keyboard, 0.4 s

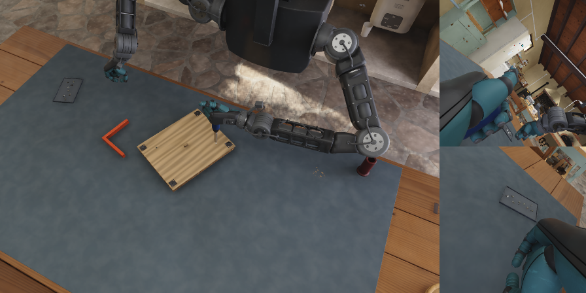R -422 1056 1009, 17 99 -4, -94 17 28, 3, tips 17 34 106, 18 60 108, 6 44 75, -10 40 66. L -47 917 799, -56 -5 83, 83 4 56, 0, tips 57 -99 78, 22 -37 73, 5 -38 74, -11 -35 72. Base. Camera 1172, 0 84 54, 100 0 0

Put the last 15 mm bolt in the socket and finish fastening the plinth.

R> a25 r8 w32 i1 q12 j8 x1
